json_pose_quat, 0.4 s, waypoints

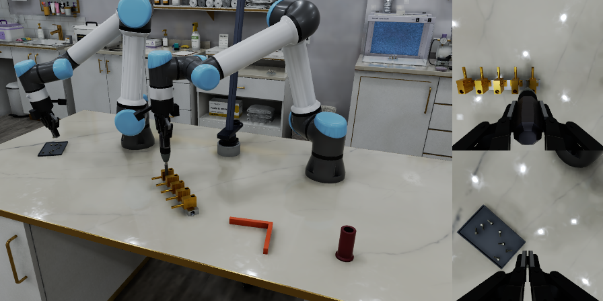R 303 -654 109, -17 14 -98, 28 96 8, 3. L 365 -101 180, 0 0 -100, -68 -74 0, 34. Camera 1453 545 674, -86 -33 -39, -36 93 1
{"right": {"position": [0.303, -0.654, 0.109], "rotation": [0.096, -0.137, -0.984, -0.057], "gripper": 0.003}, "left": {"position": [0.365, -0.101, 0.180], "rotation": [0.001, 0.932, -0.363, 0.000], "gripper": 0.034}}

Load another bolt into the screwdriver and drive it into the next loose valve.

{"right": {"position": [0.342, -0.602, 0.107], "rotation": [0.051, -0.014, -0.991, -0.121], "gripper": 0.001}, "left": {"position": [0.365, -0.100, 0.192], "rotation": [0.000, 0.932, -0.363, -0.002], "gripper": 0.000}}
